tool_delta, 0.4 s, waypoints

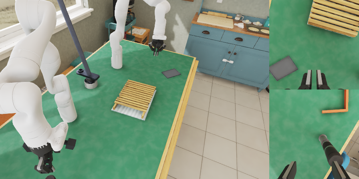R -257 594 268, 1 100 0, 5 0 -100, 62. L 191 618 1085, 0 100 0, -100 0 6, 8. Camera 889, 4 67 74, 100 -5 0

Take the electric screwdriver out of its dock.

R481551503500500492500 L500500500500501500501
